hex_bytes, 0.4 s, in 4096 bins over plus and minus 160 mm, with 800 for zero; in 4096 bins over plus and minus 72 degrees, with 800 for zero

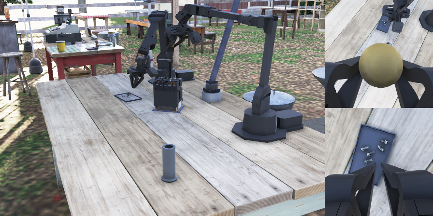R -162 465 1788, -30 95 8, 58 11 81, 10. L 28 225 1542, -42 84 34, 63 0 78, 35. Camera 525, -1 31 95, 100 2 0

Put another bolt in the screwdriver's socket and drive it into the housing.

8BA7838C272E749C24DAA8008008008008008009EA
